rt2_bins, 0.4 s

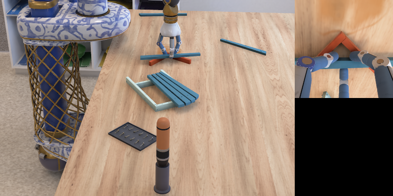R 427 -178 34, 0 -1 -100, 95 -32 1, 27, tips 0 -20 147, 18 10 146, -20 12 147. Base. Camera 483 -2168 903, -7 87 -48, 100 8 0

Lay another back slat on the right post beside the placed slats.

0 128 128 128 128 128 128 240 128 131 127 124 126 127 132 125 126 128 128 128
